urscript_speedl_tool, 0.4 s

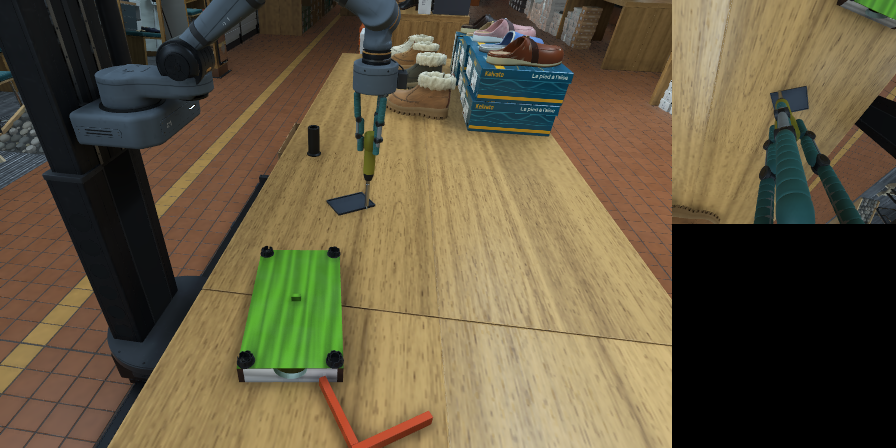R 94 421 956, 0 100 0, -52 0 -85, 34. Base. Camera 610, 1 57 82, 100 -2 0

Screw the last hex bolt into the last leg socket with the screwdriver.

speedl(in_tool([0.001, 0.001, 0.001, 0.00, 0.00, 0.00]), a=5)
rq_move(206)
set_base([0.000, 0.000, 0.000])
